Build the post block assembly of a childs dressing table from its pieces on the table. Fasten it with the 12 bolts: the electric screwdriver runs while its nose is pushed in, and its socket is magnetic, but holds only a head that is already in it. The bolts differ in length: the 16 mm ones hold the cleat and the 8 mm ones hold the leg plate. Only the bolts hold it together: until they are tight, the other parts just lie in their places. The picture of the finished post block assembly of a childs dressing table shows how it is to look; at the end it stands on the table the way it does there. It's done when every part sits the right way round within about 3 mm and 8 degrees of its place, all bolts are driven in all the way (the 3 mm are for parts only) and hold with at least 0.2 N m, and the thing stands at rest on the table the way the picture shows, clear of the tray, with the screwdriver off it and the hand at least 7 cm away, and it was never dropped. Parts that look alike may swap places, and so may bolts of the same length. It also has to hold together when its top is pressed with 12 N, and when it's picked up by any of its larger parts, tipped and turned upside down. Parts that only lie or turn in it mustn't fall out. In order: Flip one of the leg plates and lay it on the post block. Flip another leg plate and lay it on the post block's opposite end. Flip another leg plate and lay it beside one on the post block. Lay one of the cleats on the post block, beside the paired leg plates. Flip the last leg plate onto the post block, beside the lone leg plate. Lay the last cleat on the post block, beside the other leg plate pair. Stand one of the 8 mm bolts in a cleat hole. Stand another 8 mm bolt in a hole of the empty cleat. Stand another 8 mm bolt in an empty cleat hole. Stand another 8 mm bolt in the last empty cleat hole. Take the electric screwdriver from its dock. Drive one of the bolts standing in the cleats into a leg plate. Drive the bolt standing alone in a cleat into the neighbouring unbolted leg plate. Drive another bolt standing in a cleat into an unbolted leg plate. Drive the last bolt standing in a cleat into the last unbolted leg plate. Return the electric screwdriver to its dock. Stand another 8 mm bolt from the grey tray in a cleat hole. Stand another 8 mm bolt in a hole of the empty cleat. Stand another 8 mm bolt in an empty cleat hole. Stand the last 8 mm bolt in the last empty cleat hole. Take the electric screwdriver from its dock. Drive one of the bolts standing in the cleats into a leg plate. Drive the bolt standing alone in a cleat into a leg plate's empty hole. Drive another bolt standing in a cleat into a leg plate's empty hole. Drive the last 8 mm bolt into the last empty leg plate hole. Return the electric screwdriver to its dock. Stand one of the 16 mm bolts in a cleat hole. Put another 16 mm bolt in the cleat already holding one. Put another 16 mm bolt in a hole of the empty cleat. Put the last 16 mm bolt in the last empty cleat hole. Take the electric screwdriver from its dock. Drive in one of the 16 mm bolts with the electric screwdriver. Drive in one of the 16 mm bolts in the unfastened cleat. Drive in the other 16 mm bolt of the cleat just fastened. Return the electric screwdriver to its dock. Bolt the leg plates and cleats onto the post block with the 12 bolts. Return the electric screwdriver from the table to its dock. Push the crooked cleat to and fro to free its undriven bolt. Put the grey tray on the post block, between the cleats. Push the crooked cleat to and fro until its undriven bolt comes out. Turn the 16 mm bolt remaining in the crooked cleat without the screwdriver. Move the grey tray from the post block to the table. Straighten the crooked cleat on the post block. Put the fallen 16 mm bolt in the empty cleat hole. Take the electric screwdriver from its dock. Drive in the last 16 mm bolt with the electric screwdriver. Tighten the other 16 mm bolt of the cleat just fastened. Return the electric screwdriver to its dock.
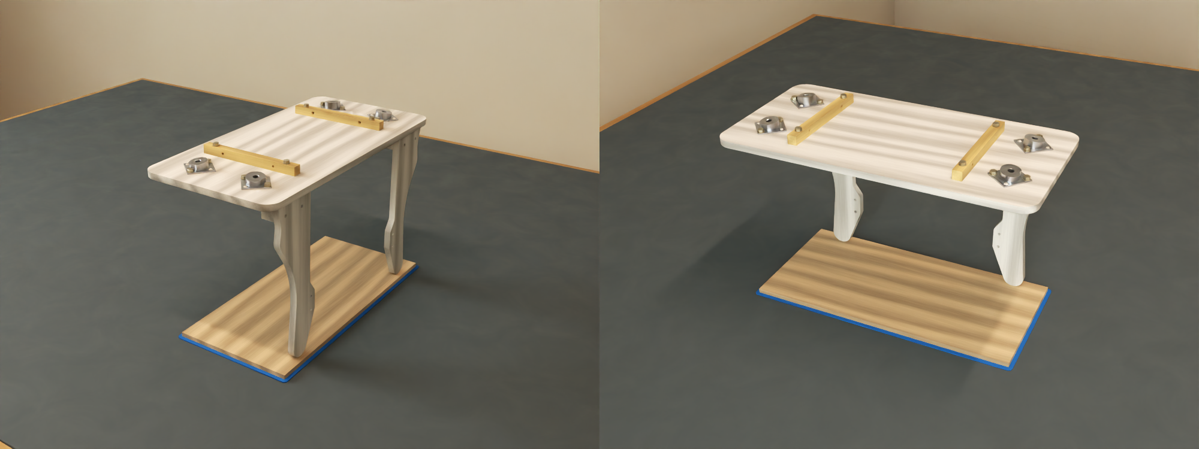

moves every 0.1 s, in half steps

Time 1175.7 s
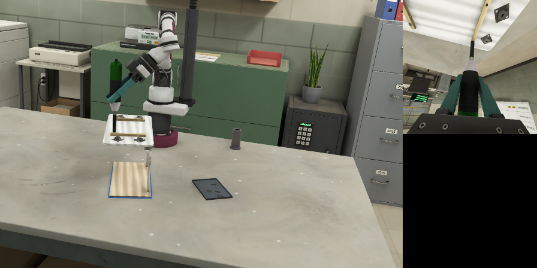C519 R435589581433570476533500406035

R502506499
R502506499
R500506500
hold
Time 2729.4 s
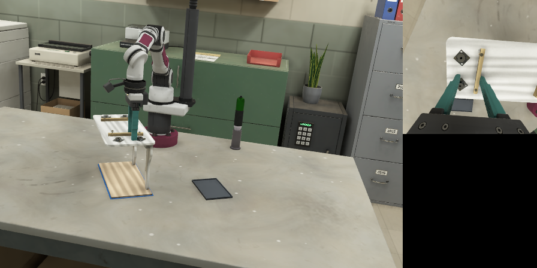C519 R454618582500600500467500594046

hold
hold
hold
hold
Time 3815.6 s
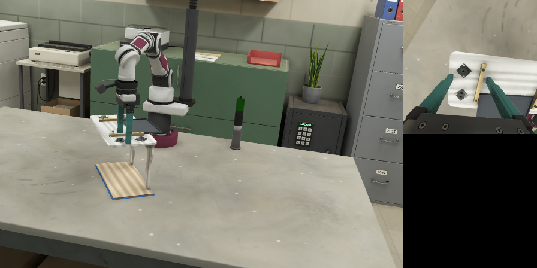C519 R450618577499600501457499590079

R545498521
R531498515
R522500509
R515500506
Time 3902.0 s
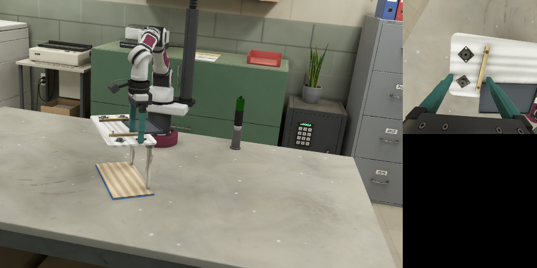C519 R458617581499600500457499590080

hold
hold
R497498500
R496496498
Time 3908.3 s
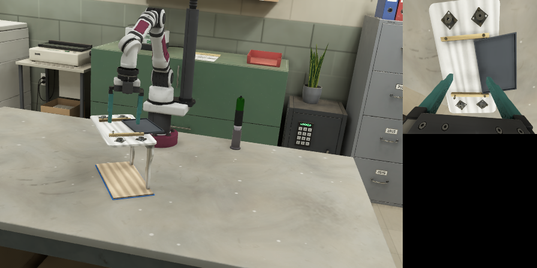C519 R443612601496600498597505523080

R441498588502514506500
R440498590502514506500
R454498566502512506500
R477500532
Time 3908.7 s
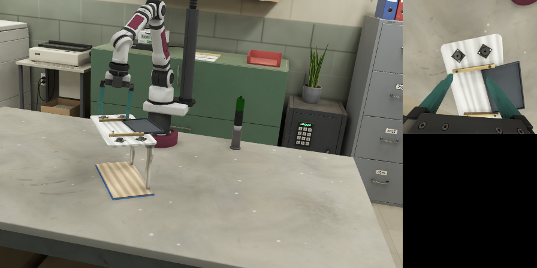C519 R433612616492600498599508514080

R493504508
R498512501
R500516500
R500514500
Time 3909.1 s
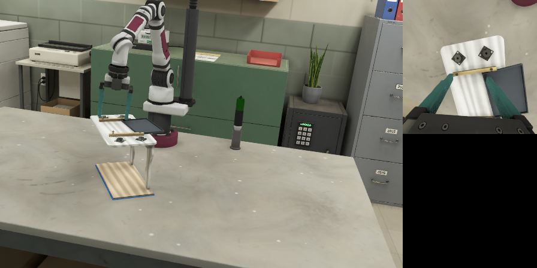C519 R432615617492600499599508514080

R499510498
R500508500
R500506500
hold
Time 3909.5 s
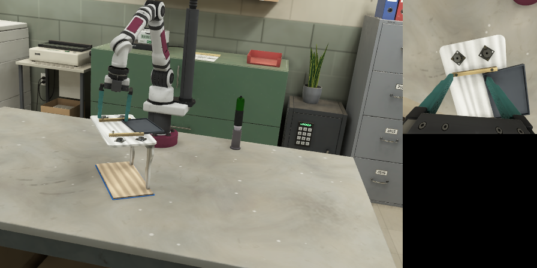C519 R432615617492600499599508514080

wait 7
R500502500
R500496500
R500490500
R500482500
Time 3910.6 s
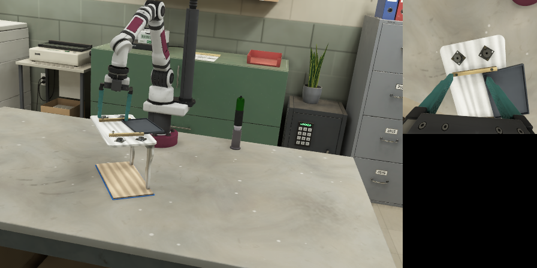C519 R432615617492600499599508514080

R500482500
hold
hold
hold
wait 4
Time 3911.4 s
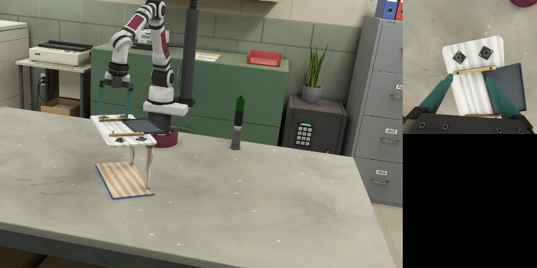C519 R432612617492600499599508514080

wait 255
R502500499
R504500499499500508500
R507498500496500515500
hold
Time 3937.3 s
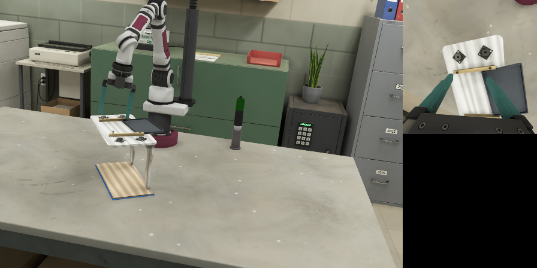C519 R433612616486599498598514514080

R503500500
R500504500501500502500
R500508500
R500510500
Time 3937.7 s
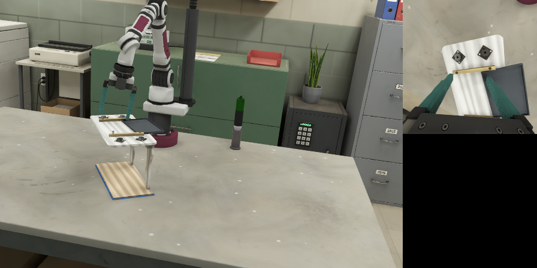C519 R433613616484599498598516514080

R501510502
R500510503
R500508500
R500504500
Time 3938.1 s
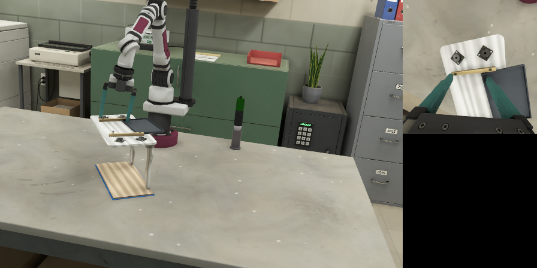C519 R433615617484599498598516514080

hold
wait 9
R494502499499500498500
R492504499500500497500
R492506499503500490500
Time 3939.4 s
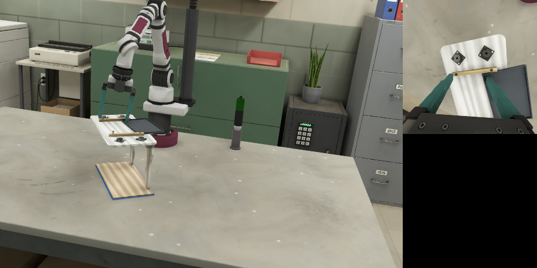C519 R432615617486599498598515514080

R496508498502500486500
hold
hold
R498502501500500500500
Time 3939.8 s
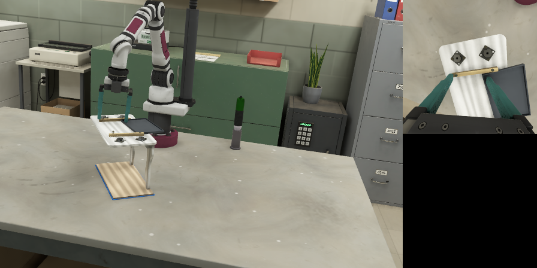C519 R432616616492600499599508515080

R498502501500500500480
hold
hold
hold
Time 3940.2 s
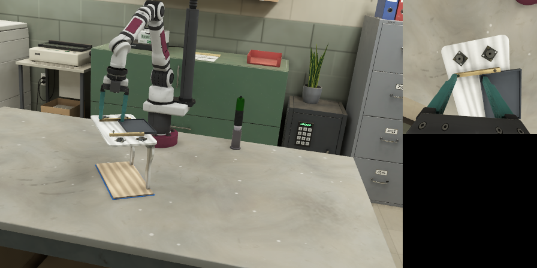C519 R431616616491600499599509515062

hold
hold
hold
R507504500
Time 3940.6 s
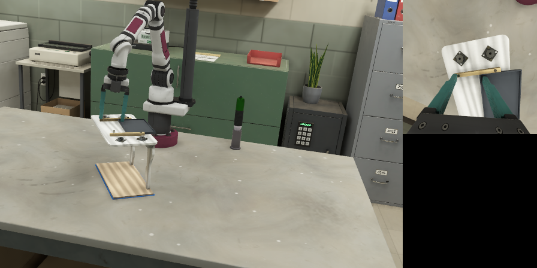C519 R431616617491600499599509514061

hold
hold
hold
hold
hold
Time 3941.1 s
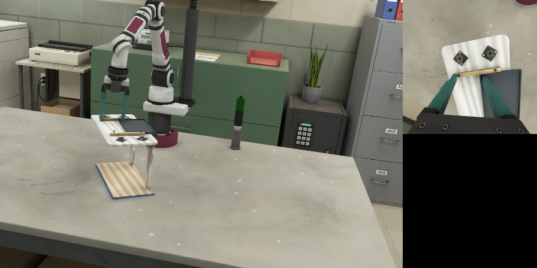C519 R431616616491600499599509514061

hold
hold
hold
hold
hold
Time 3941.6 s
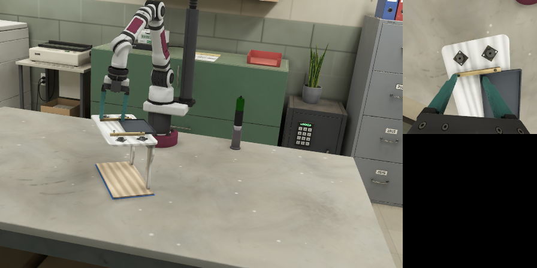C519 R431616616491600499598509515061

hold
hold
hold
hold
hold
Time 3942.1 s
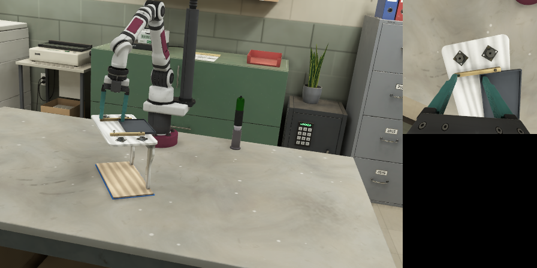C519 R431616616491600499598509515061

hold
hold
hold
hold
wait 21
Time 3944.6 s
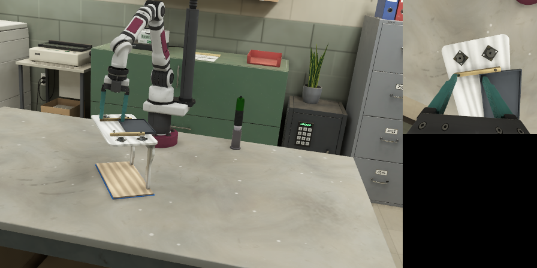C519 R431616616491600499598509515061

hold
hold
hold
hold
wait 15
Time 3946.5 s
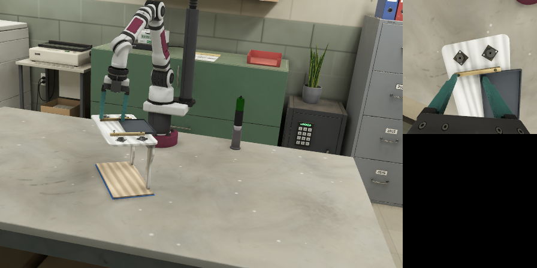C519 R431616616491600499598509515061

hold
hold
hold
hold
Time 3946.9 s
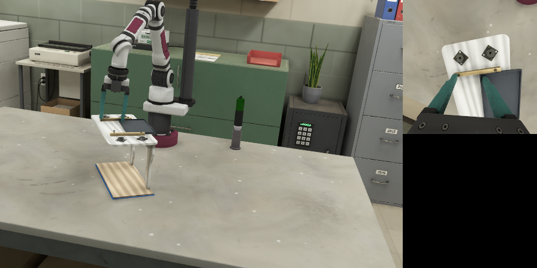C519 R431616616491600499598509515061

hold
hold
hold
hold
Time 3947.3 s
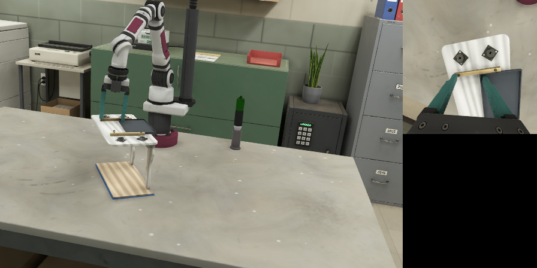C519 R431616616491600499598509515061

hold
hold
hold
hold
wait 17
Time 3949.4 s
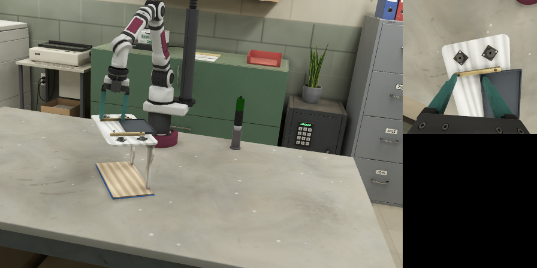C519 R431616616491600499598509515061

hold
hold
hold
hold
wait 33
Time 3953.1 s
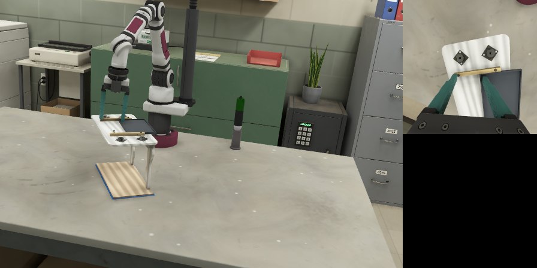C519 R431616616491600499598509515061

hold
hold
hold
hold
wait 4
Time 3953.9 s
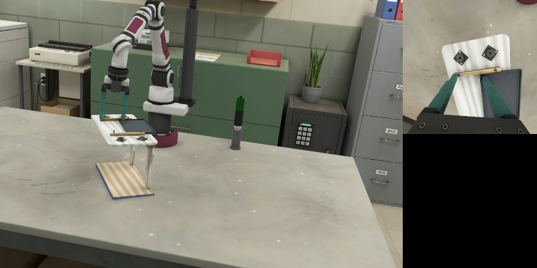C519 R431616616491600499598509515061

hold
hold
hold
hold
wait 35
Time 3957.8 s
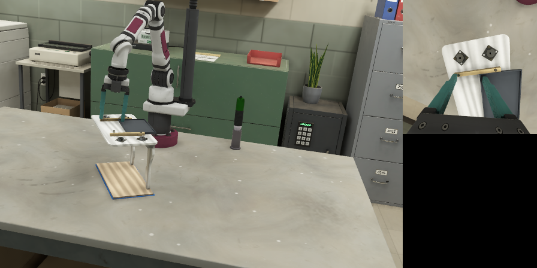C519 R431616616491600499598509515061

hold
hold
hold
hold
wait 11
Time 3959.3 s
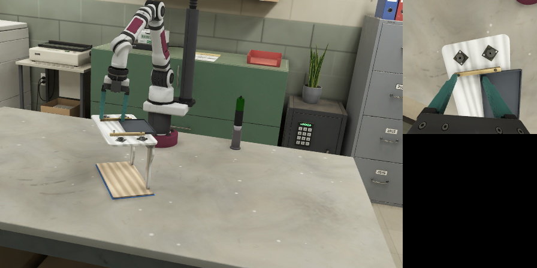C519 R431616616491600499598509515061

hold
hold
hold
hold
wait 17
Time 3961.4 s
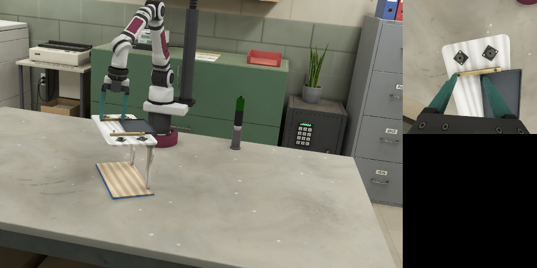C519 R431616616491600499598509515061

hold
hold
hold
hold
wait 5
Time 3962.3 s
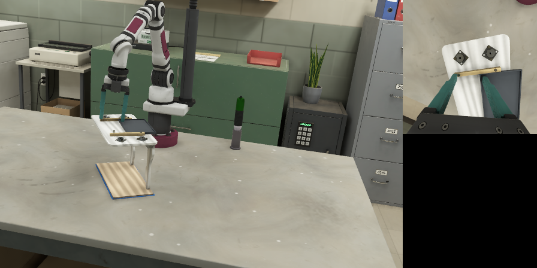C519 R431616616491600499598509515061

hold
hold
hold
hold
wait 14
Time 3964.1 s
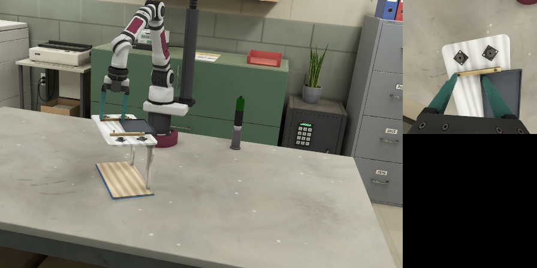C519 R431616616491600499598509515061

hold
hold
hold
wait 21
R504504502500500497511
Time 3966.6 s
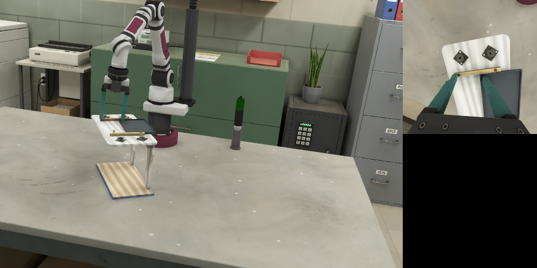C519 R431616616491600499598509515061

hold
hold
hold
R503502500
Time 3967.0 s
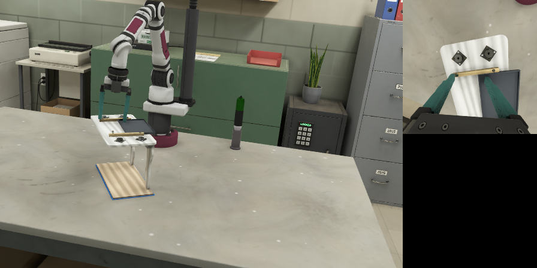C519 R432616616492600499599508515072

hold
hold
hold
hold
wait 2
